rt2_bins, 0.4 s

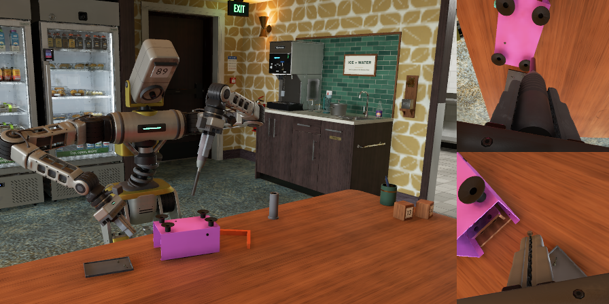R 428 -206 883, 35 55 -76, 76 -64 -11, 2. L 450 47 1125, 2 -29 -96, 99 -12 6, 32. Base. Camera 1692 -629 1411, -83 52 -20, 53 85 2

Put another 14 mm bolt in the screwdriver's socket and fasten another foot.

0 136 180 145 152 94 162 255 128 128 128 128 128 128 204 128 128 128
